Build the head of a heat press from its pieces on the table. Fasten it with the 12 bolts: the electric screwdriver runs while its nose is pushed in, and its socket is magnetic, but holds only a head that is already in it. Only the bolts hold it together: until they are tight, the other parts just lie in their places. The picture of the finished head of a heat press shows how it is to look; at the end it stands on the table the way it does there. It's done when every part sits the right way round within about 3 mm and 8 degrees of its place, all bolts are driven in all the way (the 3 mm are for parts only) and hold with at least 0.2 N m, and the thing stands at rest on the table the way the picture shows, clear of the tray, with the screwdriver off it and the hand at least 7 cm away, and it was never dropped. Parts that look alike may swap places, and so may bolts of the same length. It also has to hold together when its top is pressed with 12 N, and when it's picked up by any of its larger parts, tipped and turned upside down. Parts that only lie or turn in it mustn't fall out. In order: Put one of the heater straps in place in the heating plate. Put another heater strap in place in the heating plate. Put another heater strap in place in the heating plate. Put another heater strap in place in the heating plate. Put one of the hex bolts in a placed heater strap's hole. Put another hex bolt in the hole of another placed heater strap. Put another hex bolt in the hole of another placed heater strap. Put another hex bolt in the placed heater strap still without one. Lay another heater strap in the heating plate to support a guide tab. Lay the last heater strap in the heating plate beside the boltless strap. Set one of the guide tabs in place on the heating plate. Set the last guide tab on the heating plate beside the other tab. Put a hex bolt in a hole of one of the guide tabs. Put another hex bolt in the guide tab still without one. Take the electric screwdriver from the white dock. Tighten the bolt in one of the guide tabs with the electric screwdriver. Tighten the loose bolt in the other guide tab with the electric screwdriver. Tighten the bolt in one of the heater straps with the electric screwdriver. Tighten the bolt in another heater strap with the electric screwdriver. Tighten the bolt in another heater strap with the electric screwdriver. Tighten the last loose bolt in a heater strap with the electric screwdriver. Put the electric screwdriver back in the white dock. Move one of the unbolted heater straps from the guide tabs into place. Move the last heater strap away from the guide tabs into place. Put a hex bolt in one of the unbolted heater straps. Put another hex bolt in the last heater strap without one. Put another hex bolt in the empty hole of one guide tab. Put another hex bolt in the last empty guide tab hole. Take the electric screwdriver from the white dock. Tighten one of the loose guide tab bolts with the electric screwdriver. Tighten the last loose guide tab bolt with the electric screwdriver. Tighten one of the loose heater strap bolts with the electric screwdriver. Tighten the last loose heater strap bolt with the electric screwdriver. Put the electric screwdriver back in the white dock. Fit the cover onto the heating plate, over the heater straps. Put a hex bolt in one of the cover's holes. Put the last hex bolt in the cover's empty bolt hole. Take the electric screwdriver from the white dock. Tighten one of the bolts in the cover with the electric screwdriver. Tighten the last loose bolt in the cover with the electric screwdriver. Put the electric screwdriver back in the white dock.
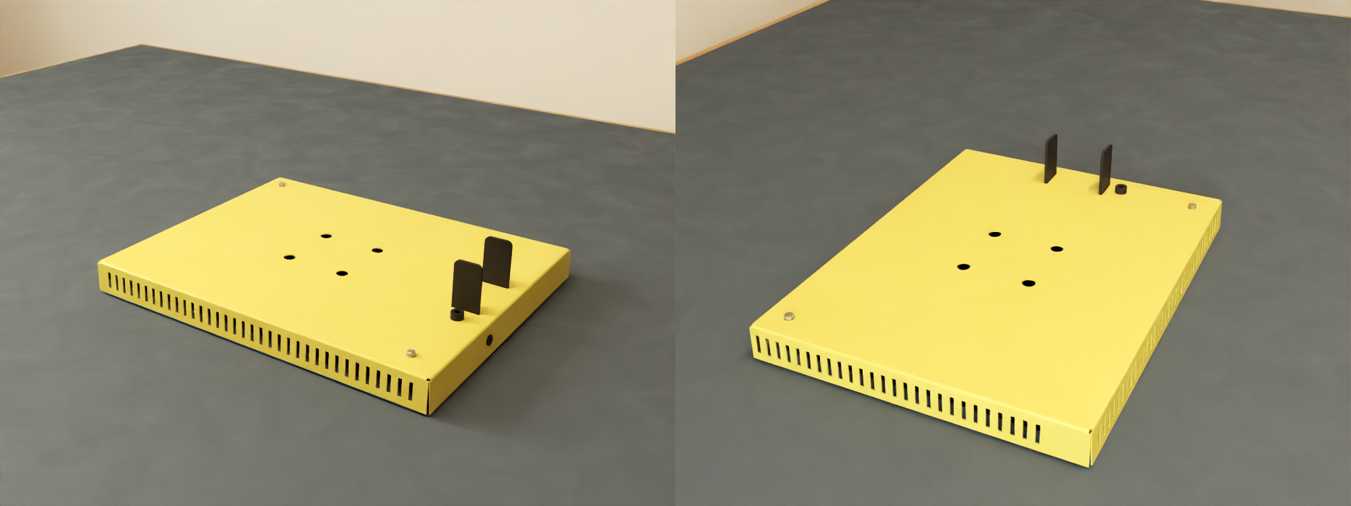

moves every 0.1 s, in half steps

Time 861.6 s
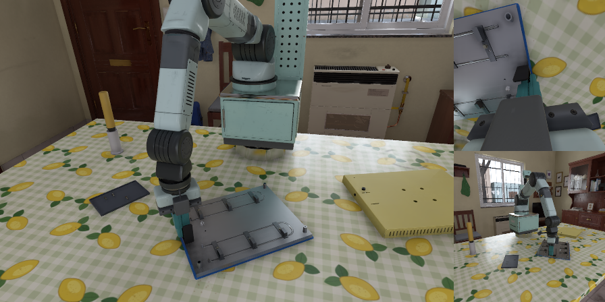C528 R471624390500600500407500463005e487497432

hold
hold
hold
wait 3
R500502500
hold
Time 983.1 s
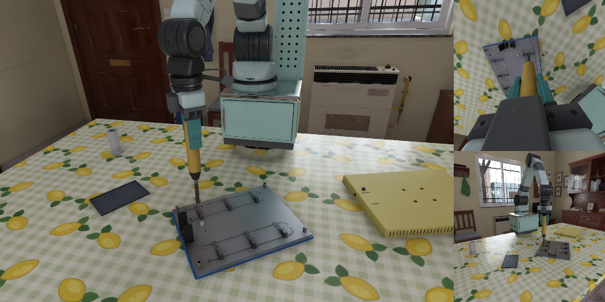C528 R480576411500600500463500593031e509458459

R500532500
R502524499
R502516499
R500508500
R500506500
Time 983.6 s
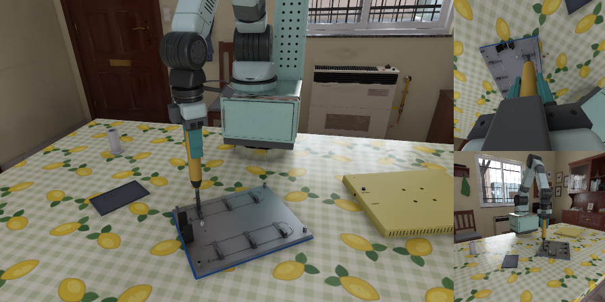C528 R480581411500600500463500593031e508460455

R500506500
R499506498
R498508501
R500508500
R500508500
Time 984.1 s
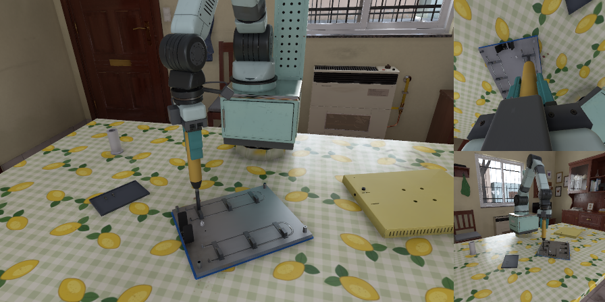C528 R480582411501600501463500593031e507461455

hold
hold
R498506501
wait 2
R500506500
hold
R500508500
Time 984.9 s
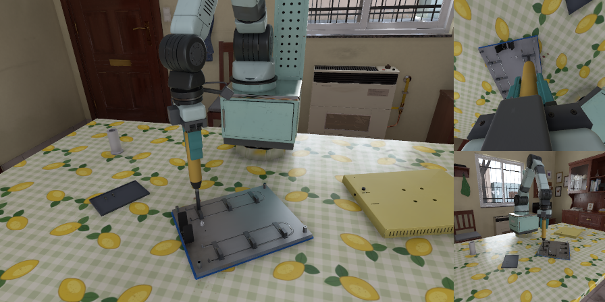C528 R480582411501600501463500593031e507461455

R500510500
R500510500
R500512500
hold
hold
R500514500
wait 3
R500516500
hold
hold
